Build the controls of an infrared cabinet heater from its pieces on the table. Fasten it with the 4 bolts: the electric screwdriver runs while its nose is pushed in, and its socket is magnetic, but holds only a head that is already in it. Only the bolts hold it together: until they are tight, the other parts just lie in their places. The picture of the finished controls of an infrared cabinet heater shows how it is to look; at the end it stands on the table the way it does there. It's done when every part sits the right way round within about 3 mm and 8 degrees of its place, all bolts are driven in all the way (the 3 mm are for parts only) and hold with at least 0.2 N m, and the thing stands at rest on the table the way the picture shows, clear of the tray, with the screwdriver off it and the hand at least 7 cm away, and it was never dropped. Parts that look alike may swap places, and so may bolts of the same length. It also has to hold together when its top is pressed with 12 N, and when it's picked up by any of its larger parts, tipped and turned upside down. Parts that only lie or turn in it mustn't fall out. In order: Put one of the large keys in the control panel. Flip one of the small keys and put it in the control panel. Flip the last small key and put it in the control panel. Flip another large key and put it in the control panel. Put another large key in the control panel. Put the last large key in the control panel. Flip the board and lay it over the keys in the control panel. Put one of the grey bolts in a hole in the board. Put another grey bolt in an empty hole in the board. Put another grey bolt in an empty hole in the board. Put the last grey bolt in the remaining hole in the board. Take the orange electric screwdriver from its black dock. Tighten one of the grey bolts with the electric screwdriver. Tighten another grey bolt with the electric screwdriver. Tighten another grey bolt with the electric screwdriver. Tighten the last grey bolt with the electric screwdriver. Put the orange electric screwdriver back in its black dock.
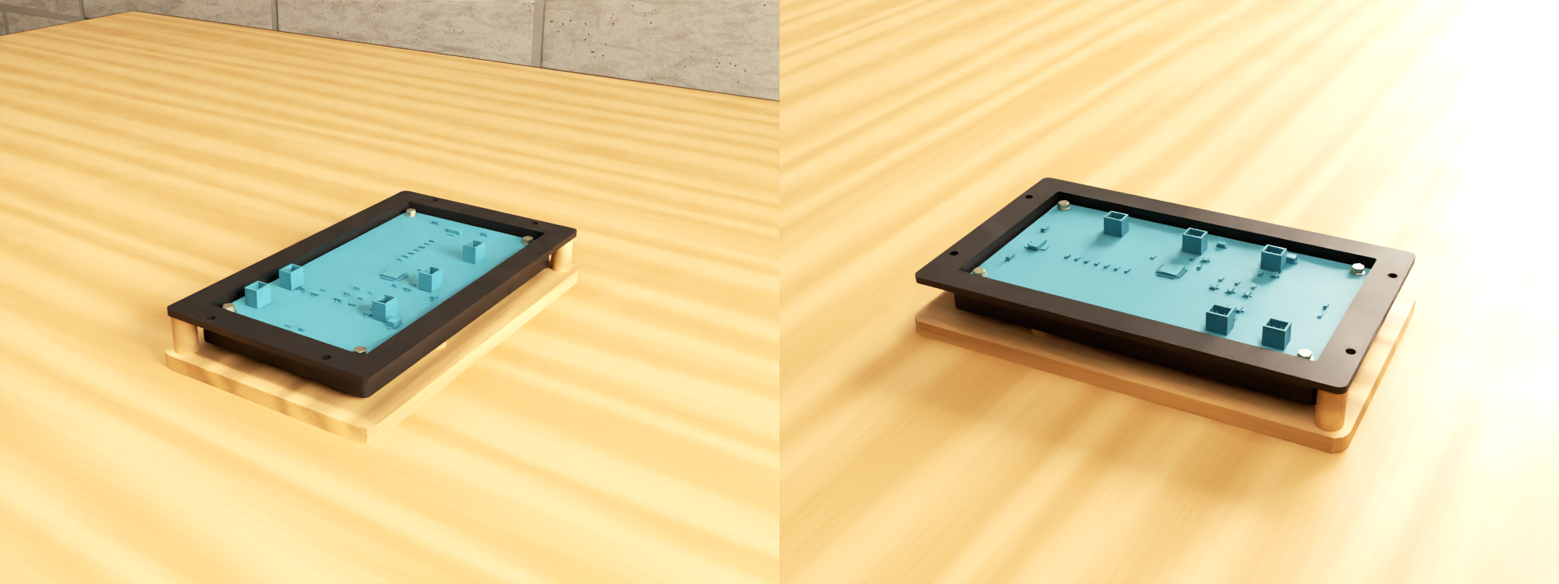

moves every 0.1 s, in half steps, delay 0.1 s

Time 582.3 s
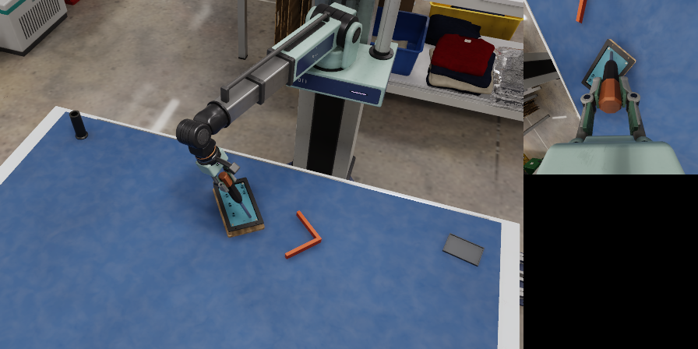C549 R484788494537593505444526422027e480736511

R515484487495502554500
R511498491496502542500
R507510495497502526500
R502514498
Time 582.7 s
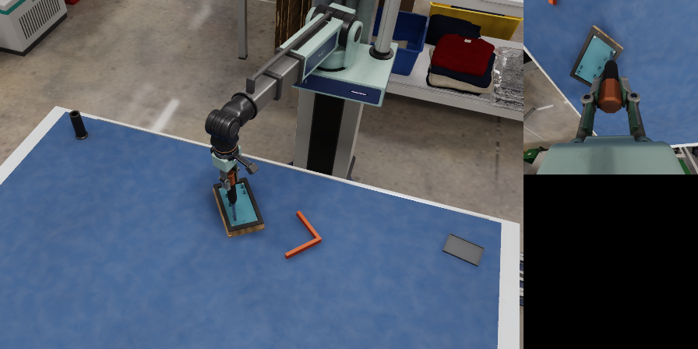C549 R487785492505600502439504421027e497730513

hold
R500504500
hold
hold
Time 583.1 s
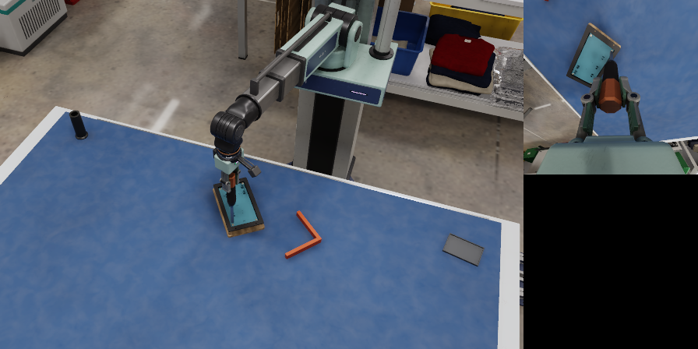C549 R487787492502600502438502422027e500732513

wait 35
R500500498
R498504496
R499506494
R498508496
R500510498
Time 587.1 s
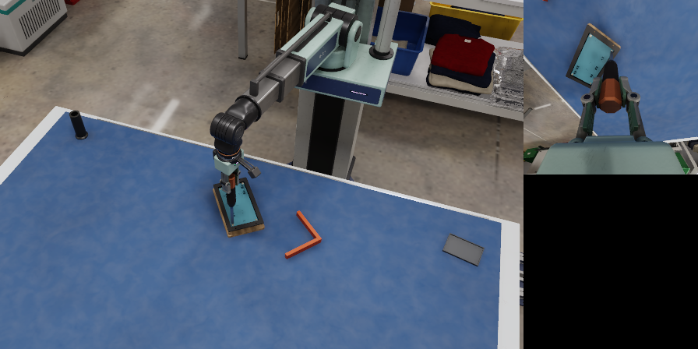C549 R487787492502600502438502422027e500732512

R500510500
R500512500
R500512500
hold
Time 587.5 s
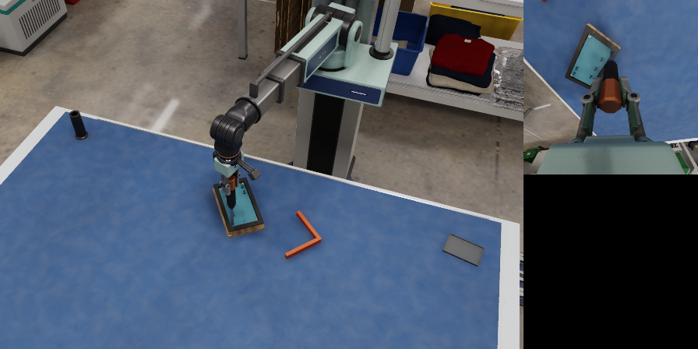C549 R486789491502600502438502422027e500734512

R500506500
hold
R500506500
R500506500
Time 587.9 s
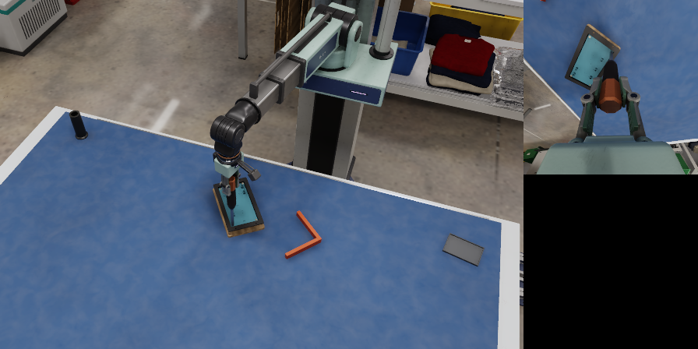C549 R487790491502600502438502421027e500734512

R500508500
hold
hold
hold
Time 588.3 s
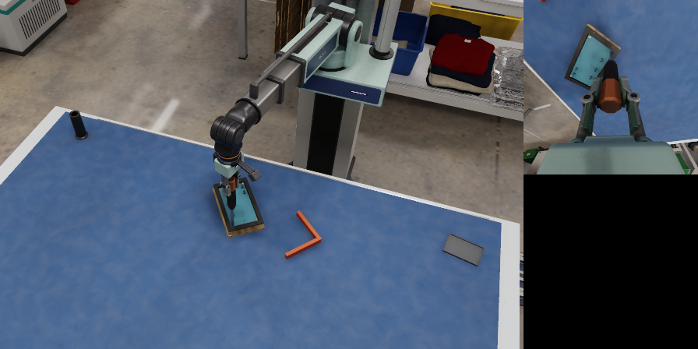C549 R487790491502600501438502422027e500735512

R498508500
hold
hold
R500506500
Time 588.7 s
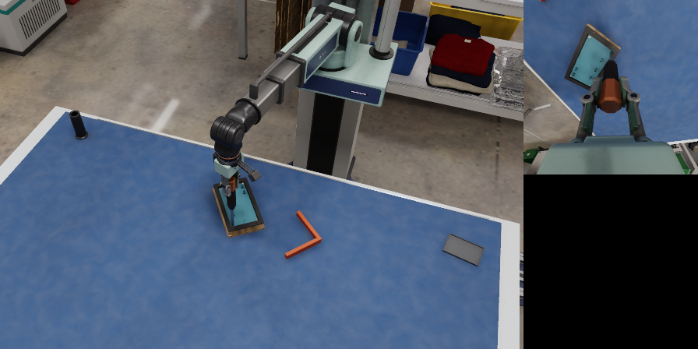C549 R487790491502600501438502421027e500735512

hold
R500508500
hold
hold
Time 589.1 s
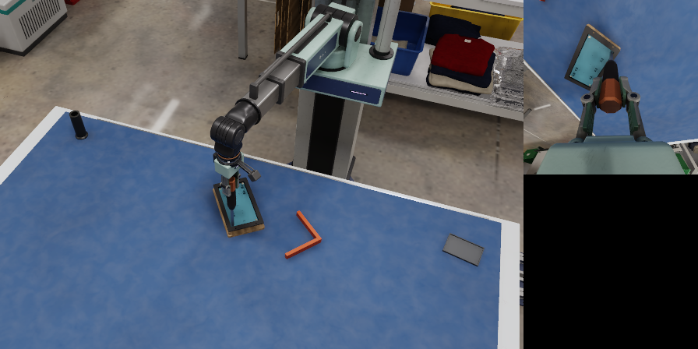C549 R487790491502600501438502421027e500735512

hold
hold
hold
R500508500
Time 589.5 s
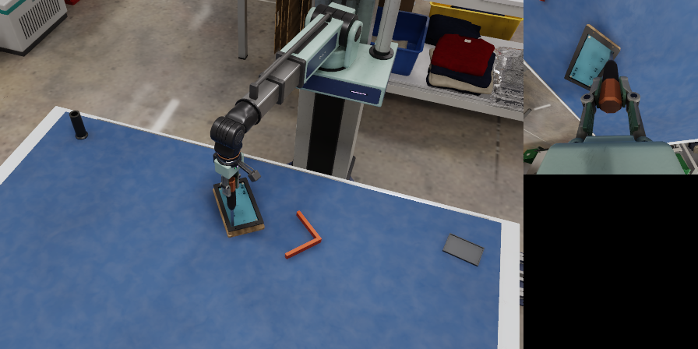C549 R487791491502600501438502421027e500735512

hold
hold
hold
hold
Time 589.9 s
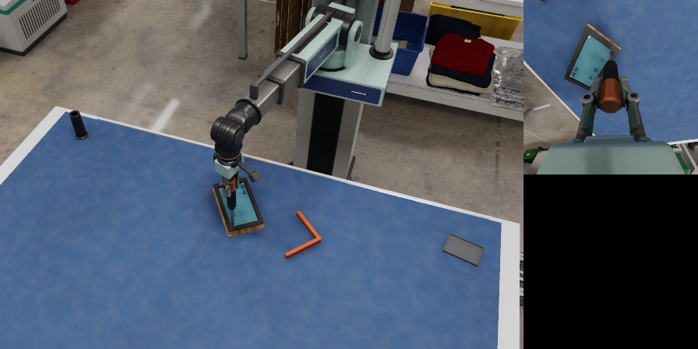C549 R487791491502600501438502421027e500735512

R498508500
hold
hold
hold
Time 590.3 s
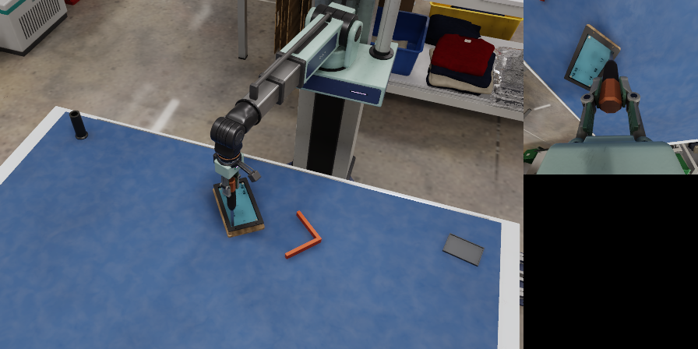C549 R487791491502600501438502421027e500735512

hold
hold
R500508500
hold
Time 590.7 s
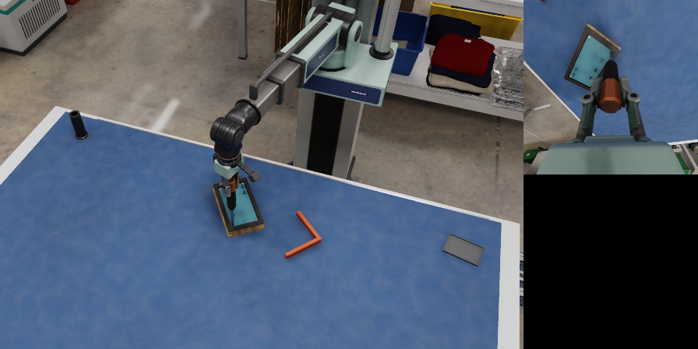C549 R487791491502600501438502421027e500735512

hold
hold
hold
hold
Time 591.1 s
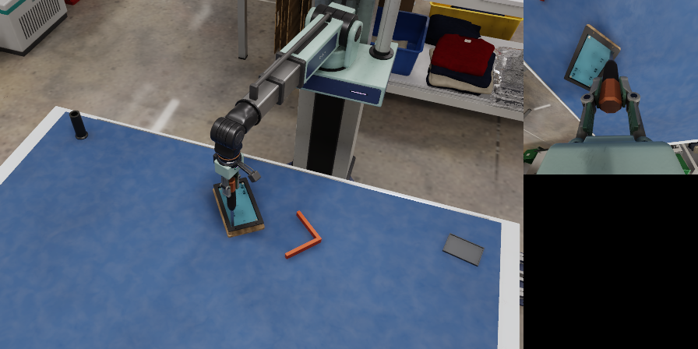C549 R487791491502600501438502421027e500736512

R500508500
hold
hold
hold
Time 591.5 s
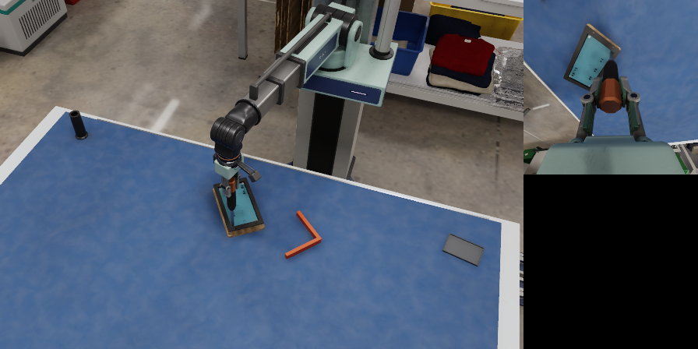C549 R487791491502600501439502421027e500736512

hold
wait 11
R499504506496500500500
R498498516490500499500
R497496530482500498500
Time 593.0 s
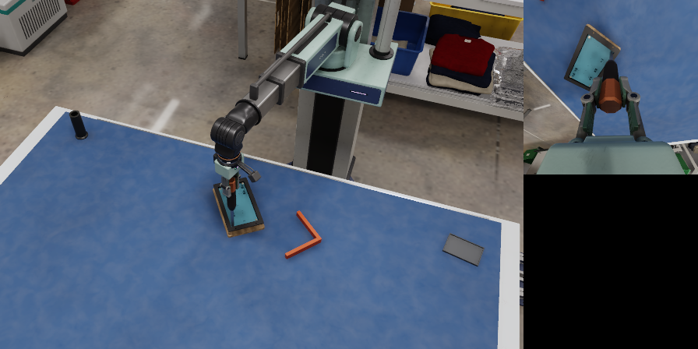C549 R487791492502600501438502421027e500736513

R494498542476500498500
R493504550470500497500
R493510554468500497500
R495512554468500499500
